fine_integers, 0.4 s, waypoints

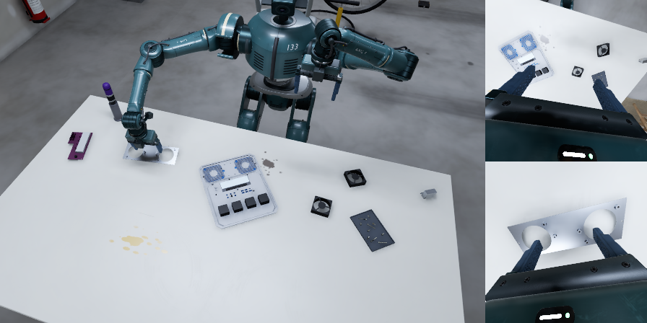R 479 -444 49, -20 -3 -98, -14 99 0, 96. L 372 186 420, 0 0 -100, 0 100 0, 110. Base. Camera 1256 210 1136, -59 -18 -78, -29 96 0
47936,-44384,4876,2078,-29336,163,9600,37160,18581,42015,-31,-31373,-37,11000,0,0,0

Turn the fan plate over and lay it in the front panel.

47400,-44344,1579,2128,-29358,174,9600,37151,18574,42016,-32,-31371,-39,11000,1,0,0
